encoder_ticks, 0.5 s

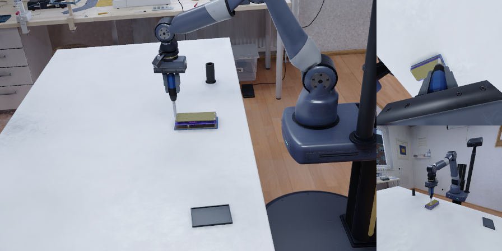R joints 8 38 71 0 71 -89, 565 -72 171, 0 0 -100, 99 -16 0, 28. Torso joints 430. Base. Camera 447 1427 900, 4 -86 -51, -100 0 -8
2140,2479,2852,2046,2859,1040,28,430,0,0,2048

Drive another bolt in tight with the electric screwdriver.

2147,2485,2857,2045,2849,1032,0,430,0,0,2048
